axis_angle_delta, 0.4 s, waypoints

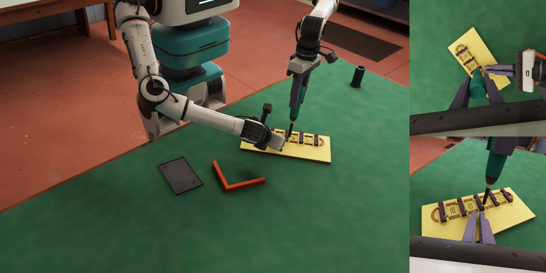R 470 57 29, -14 76 -63, 98 18 0, 8. L 476 104 178, 0 -1 -100, 17 -98 0, 35. Base. Camera 1063 -785 854, -59 50 -63, 63 77 1

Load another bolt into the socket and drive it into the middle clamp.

right position: 0.0 -0.1 -0.4; rotation: -0.99 0.15 0.08 0.6; gripper: 0.9
left position: 0.0 0.0 -0.6; rotation: 0.99 -0.04 0.12 0.3; gripper: 2.4
base: 0.0 0.0 0.0
